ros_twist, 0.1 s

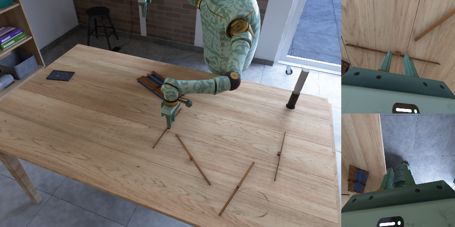R 490 -320 267, 1 0 -100, -45 -89 0, 27. L 569 471 48, 0 0 -100, 70 71 0, 32. Base. Camera 863 1333 948, -23 -69 -68, -95 32 1

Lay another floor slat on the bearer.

right_twist: {linear: {x: 0.000, y: 0.000, z: 0.000}, angular: {x: 0.00, y: 0.00, z: 0.00}}
right_gripper: {position: 0.027}
left_twist: {linear: {x: 0.009, y: 0.010, z: -0.052}, angular: {x: -0.02, y: -0.07, z: 0.00}}
left_gripper: {position: 0.032}
cmd_vel: {linear: {x: 0.000, y: 0.000}, angular: {z: 0.00}}
